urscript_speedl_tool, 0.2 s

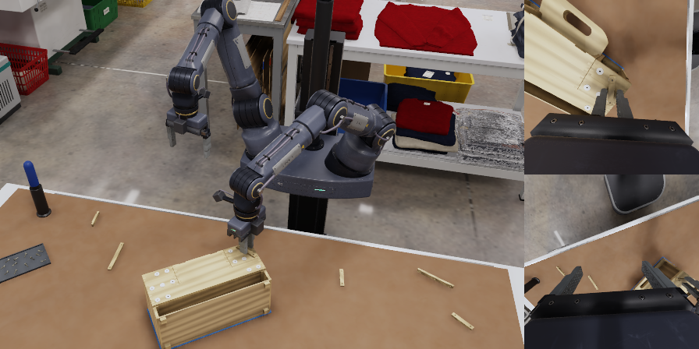R -200 876 1244, 0 100 1, 89 0 -46, 110. L -24 1017 979, -1 100 0, 58 0 82, 17. Base. Camera 1186, 1 62 79, 100 -2 0

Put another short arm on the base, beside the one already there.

speedl(in_tool([0.000, 0.000, 0.000, 0.00, 0.00, 0.00]), a=5) # right
rq_move(0) # right
speedl(in_tool([-0.073, 0.036, -0.101, -0.01, -0.01, 0.02]), a=5) # left
rq_move(186) # left
set_base([0.000, 0.000, 0.00])
